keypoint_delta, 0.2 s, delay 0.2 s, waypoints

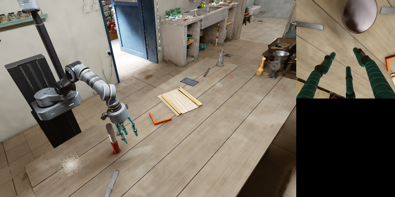R -181 735 680, 19 98 -5, -57 15 81, 64. Base. Camera 1657, -6 58 81, 99 10 0

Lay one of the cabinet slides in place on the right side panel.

R481507453506497494517500501 B500501500
